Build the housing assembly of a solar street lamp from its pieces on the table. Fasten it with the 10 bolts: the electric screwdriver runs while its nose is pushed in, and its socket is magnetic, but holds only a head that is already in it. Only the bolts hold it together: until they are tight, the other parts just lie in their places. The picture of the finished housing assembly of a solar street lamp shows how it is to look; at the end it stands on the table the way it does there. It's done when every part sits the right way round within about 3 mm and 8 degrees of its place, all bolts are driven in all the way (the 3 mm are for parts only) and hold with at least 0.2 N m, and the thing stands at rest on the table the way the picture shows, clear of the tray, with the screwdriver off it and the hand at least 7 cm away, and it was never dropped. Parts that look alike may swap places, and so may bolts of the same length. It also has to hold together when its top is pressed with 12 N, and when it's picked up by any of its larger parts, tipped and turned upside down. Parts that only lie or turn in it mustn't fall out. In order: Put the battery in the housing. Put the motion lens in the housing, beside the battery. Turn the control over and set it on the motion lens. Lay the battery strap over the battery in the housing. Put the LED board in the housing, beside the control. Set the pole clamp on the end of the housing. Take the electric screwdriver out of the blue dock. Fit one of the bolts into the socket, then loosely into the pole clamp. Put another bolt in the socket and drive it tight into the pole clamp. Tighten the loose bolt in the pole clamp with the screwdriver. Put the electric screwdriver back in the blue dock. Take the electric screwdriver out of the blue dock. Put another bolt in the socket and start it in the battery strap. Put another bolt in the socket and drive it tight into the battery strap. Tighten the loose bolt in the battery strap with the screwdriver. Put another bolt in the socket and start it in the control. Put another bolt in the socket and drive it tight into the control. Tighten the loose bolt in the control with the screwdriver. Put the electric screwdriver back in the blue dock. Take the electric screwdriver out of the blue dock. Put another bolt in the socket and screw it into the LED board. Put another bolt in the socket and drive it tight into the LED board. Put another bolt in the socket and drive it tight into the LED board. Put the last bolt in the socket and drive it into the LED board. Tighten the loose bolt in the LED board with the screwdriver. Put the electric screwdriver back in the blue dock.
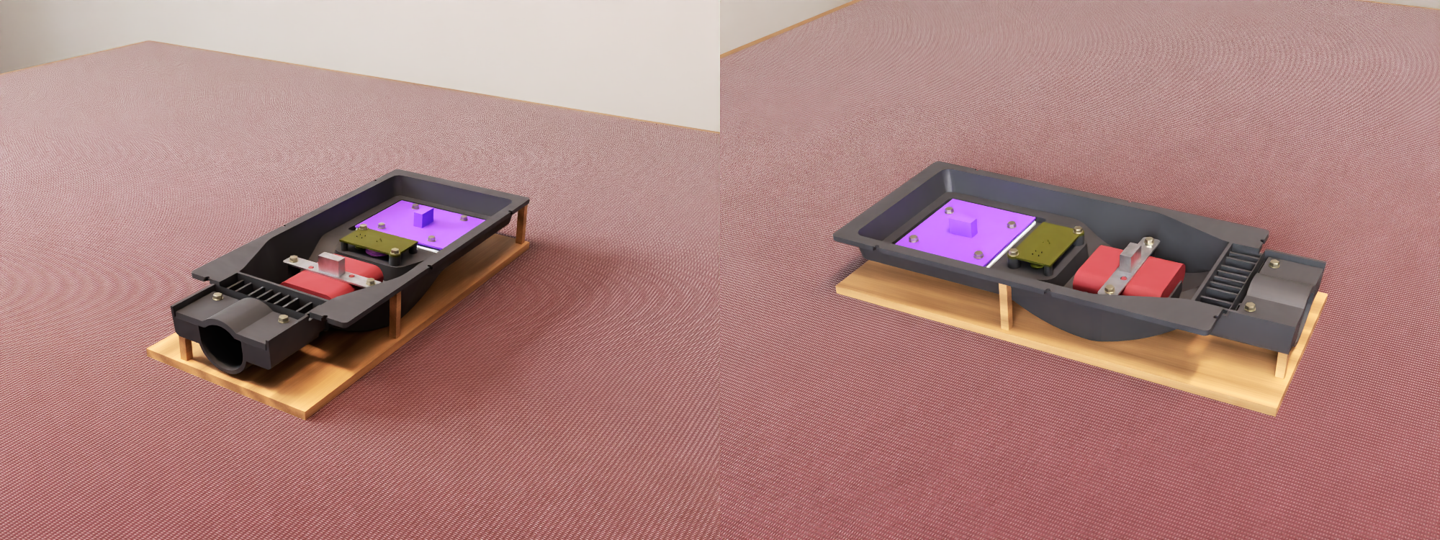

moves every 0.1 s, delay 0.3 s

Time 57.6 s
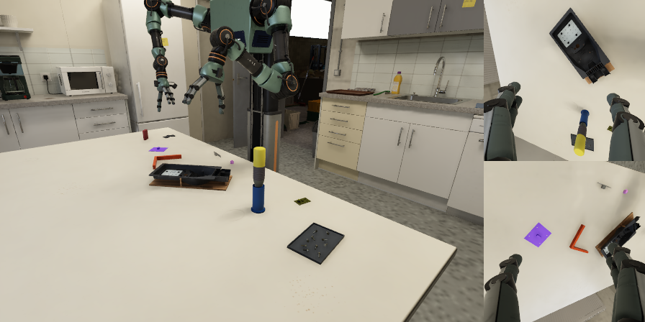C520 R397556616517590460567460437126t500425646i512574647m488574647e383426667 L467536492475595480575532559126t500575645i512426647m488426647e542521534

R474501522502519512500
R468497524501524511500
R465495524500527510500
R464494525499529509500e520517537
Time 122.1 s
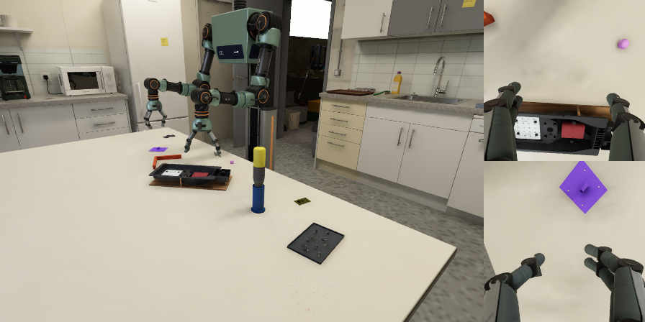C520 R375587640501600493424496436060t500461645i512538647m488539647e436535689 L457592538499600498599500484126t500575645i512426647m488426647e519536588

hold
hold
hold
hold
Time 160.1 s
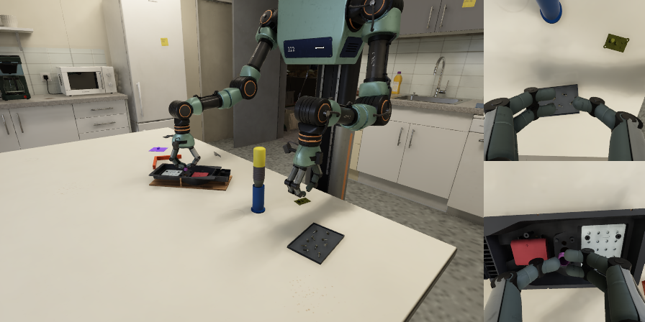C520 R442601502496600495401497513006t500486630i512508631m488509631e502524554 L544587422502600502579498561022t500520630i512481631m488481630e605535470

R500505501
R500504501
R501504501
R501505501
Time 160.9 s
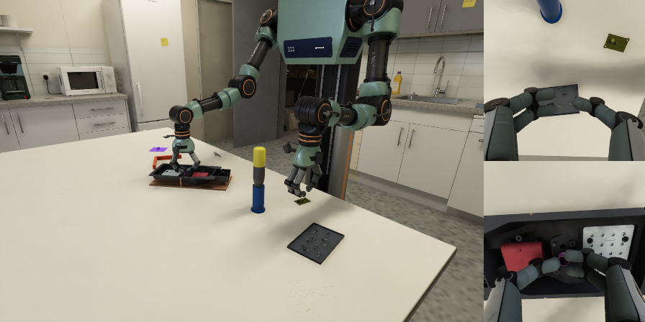C520 R442606502496600496401496513006t500486630i512508631m488509631e501523553 L544587422502600502579498561022t500520630i512481631m488481630e605535470

R501500501
hold
hold
hold
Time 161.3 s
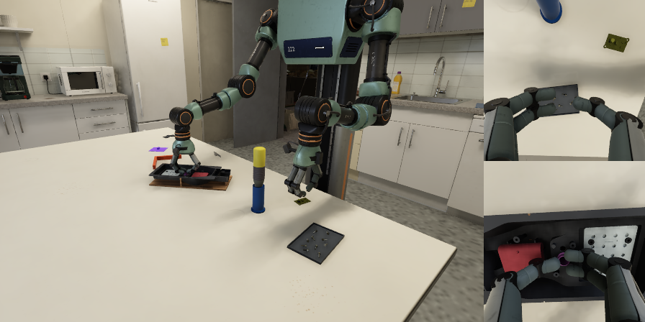C520 R442607502496600496401496513006t500486630i512508631m488509631e500522553 L544587422502600502579498561022t500520630i512481631m488481630e605535470

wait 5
Rt500504497
Rt500502499i500499500m500498499
Rt500499500i500501500m500501500
Rt500498500i500502500m500502500
Rt500497500i500503500m500503500
Rt500496500i500505500m500504500
Ri500507500m500506500
Rt500499500m500504500
Rt500501500i500503500
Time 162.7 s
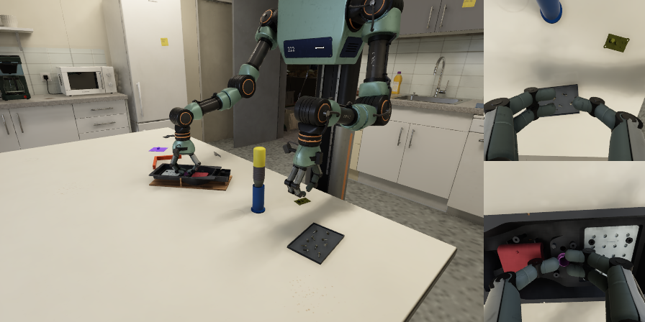C520 R442608502496600496401496513009t500484630i512509631m488511631e500522553 L544587422502600502579498561022t500520630i512481631m488481630e605535470

hold
hold
R500496501
R501492501
R501487502
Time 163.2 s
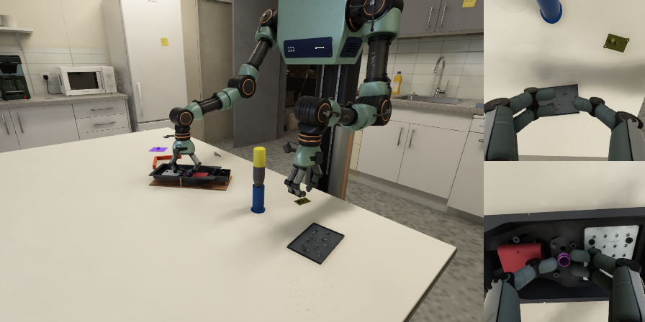C520 R442607502496600496401496513017t500482630i512516631m488516631e500522553 L544587422502600502579498561022t500520630i512481631m488481630e605535470

R501482501
R501477501
R501474501
R501476502
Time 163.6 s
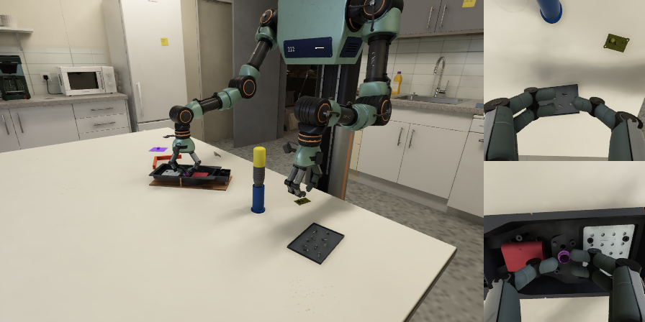C520 R442605502496600496401496513016t500483630i512516631m488516631e501523553 L544587422502600502579498561022t500520630i512481631m488481630e605535470

R500481501
R500489502
hold
hold
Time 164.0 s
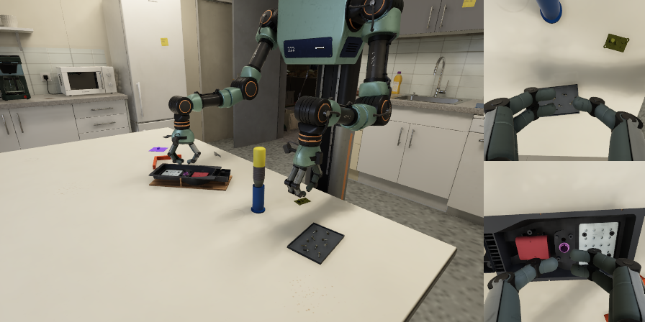C520 R442595502495600496401496513016t500483630i512516631m488516631e503525555 L544587422502600502579498561022t500520630i512481631m488481630e605535470

hold
hold
hold
hold
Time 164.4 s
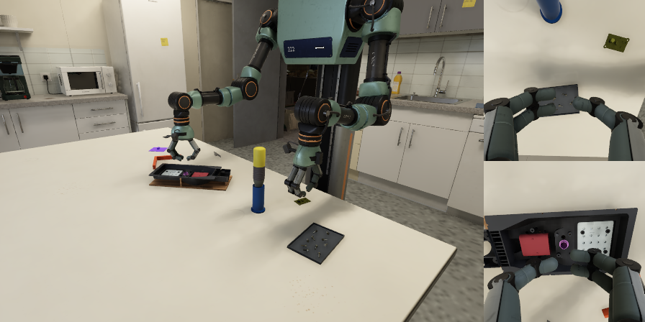C520 R442593502496600496401496513016t500483630i512516631m488516631e503525555 L544587422502600502579498561022t500520630i512481631m488481630e605535470

hold
hold
R501499500
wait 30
Rt500500501i500501501m500501500
Rt500491508i500509508m500509507
Rt500474516i500529516m500529516
Rt500455516i500546516m500546516
Rt500457508i500543508m500543508
Rt500469499
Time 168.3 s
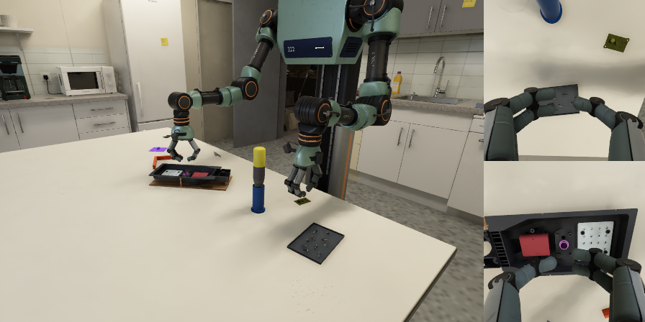C520 R442593502496600496401496513026t500478635i512521636m488521636e503525555 L544587422502600502579498561022t500520630i512481631m488481630e605535470

Rt500484497i500515497m500515497
Ri500508498m500508498
hold
hold
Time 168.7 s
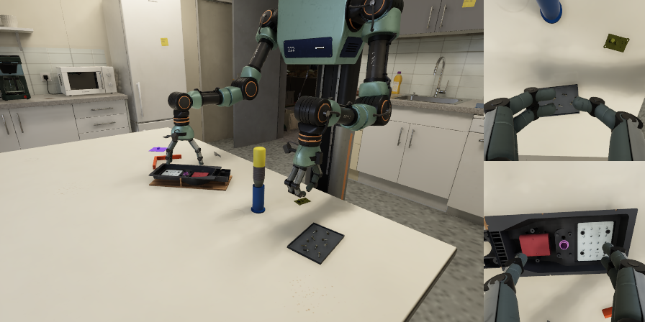C520 R442593502496600496401496513121t500430647i512568648m488568648e503525555 L544587422502600502579498561022t500520630i512481631m488481630e605535470

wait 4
Lt500501500m500499500
L502500501500503500500t500506500i500494500m500494500
L504501502500507500500
L507501502500512500500t500505500m500495500
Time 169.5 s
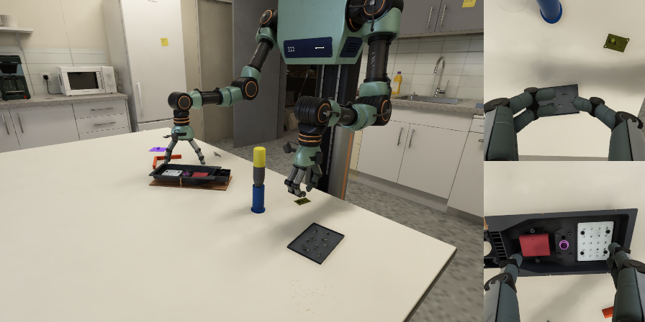C520 R442593502496600496401496513126t500425646i512574647m488574647e503525555 L544587422502600502579498561022t500520630i512481631m488481630e605535470

L510501503500516500500
L511502503500519500500
L511502503500520500500
L511501502500520500500
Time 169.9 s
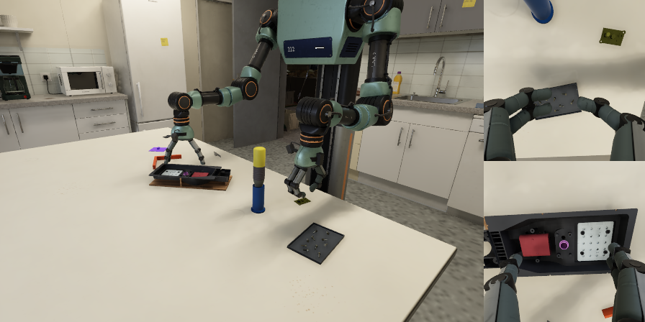C520 R442593502496600496401496513126t500425646i512574647m488574647e503525555 L546588423502600502584498554033t500526630i512475631m488476631e607535471

L511501502500520500500
L510501503500519500500
L510501503500519500500
L511500503500520500500
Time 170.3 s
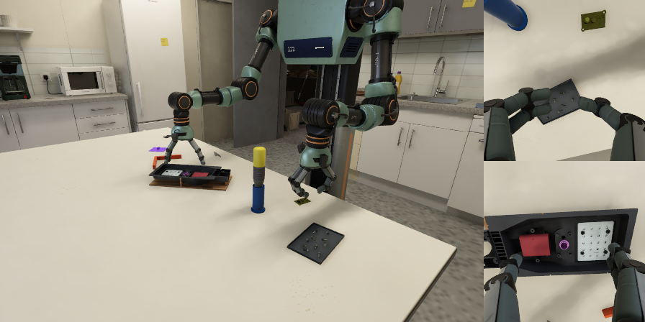C520 R442593502496600496401496513126t500425646i512574647m488574647e503525555 L550589423502600501596498529035t500527630i512475631m488475631e612535471

L512501503501520500500
L511501503501520500500
L511501502500519500500
L511501503500519500500
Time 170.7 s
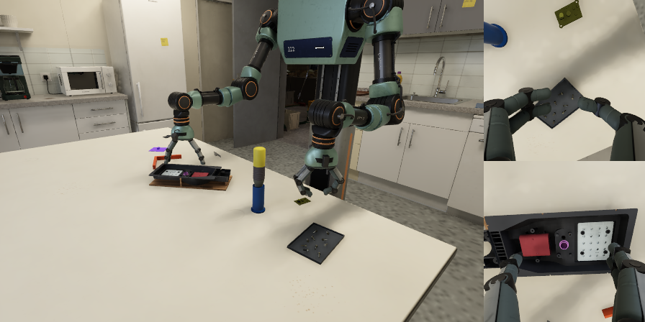C520 R442593502496600496401496513126t500425646i512574647m488574647e503525555 L555590424502600500600498498035t500527630i512475631m488475631e616535471

L510502503500520500500
L510501503500520500500
L511501503500519500500
L511501503500519500500
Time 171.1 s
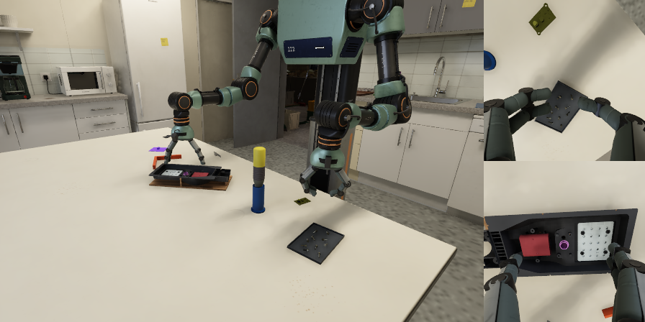C520 R442593502496600496401496513126t500425646i512574647m488574647e503525555 L560590424501600501595499470035t500527630i512475631m488475631e621534471

L511501503501520500500
L511501502501520500500
L511501502500519500500
L511501503500519500500
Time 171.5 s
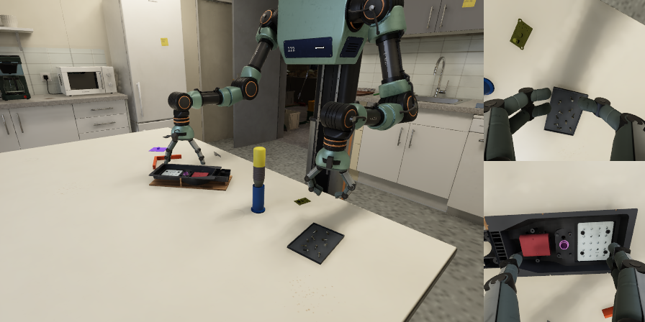C520 R442593502496600496401496513126t500425646i512574647m488574647e503525555 L564591424501600500583499445035t500527630i512475631m488475631e626533471

L510500503500520500500
L510501503500518500500
L509501502500516500500
L507501502500513500500
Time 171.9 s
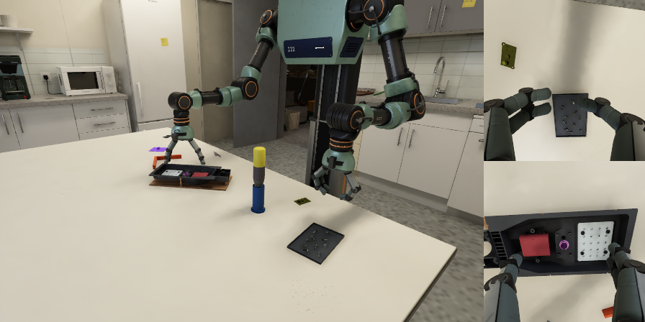C520 R442593502496600496401496513126t500425646i512574647m488574647e503525555 L568592425501600501565500424035t500527630i512475631m488475631e631532470

L505500502500509500500
L503500502500505500500
hold
hold
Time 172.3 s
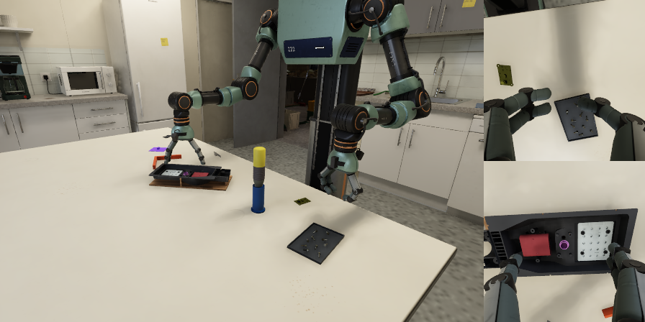C520 R442593502496600496401496513126t500425646i512574647m488574647e503525555 L571593425501600500547500412035t500527630i512475631m488475631e635531470

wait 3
B500497500
B498486500
B496471500
B493456500
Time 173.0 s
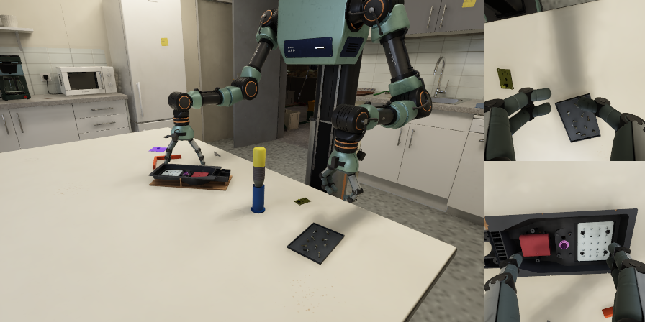C520 R442593502496600496401496513126t500425646i512574647m488574647e503525555 L571593425501600500544500410035t500527630i512475631m488475631e636530470

B492446500
B492441500
B492444501
B493453501
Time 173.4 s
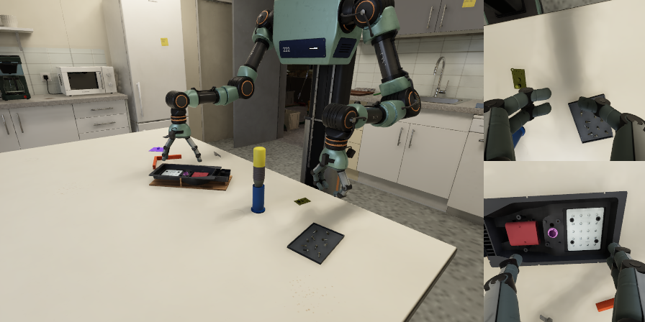C520 R438593510495600496401496513126t500425646i512574647m488574647e498525563 L567593432500600501544501410035t500527630i512475631m488475631e630531479

B495467500
B498482500
hold
hold
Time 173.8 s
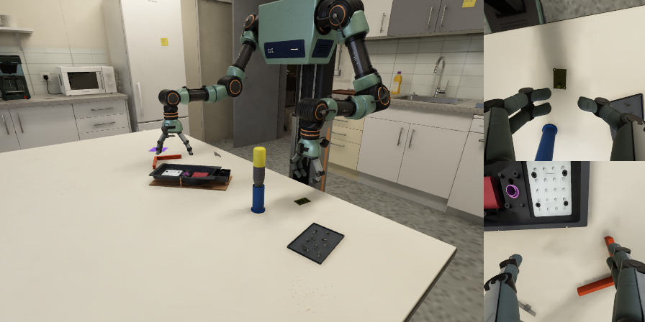C520 R424593533496600495401497513126t500425646i512574647m488574647e486525583 L553592456501600500545499411035t500527630i512475631m488475631e619531498

hold
hold
hold
hold
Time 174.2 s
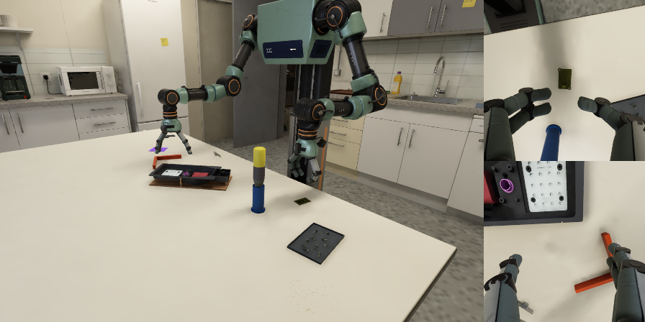C520 R423593534496600496401496513126t500425646i512574647m488574647e484525587 L553593457501600500545500411035t500527630i512475631m488475631e617530502

hold
hold
hold
hold
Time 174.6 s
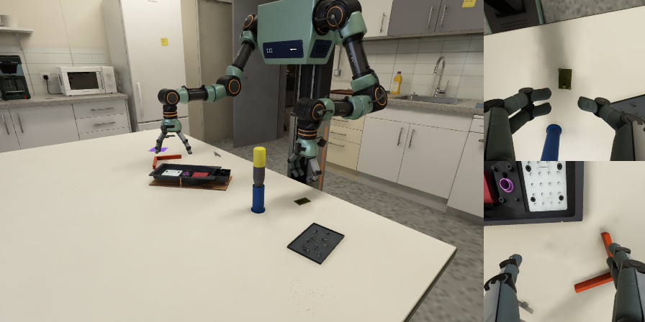C520 R423593534496600496401496513126t500425646i512574647m488574647e484525587 L553593457501600500545500411035t500527630i512475631m488475631e617530502

hold
hold
hold
hold
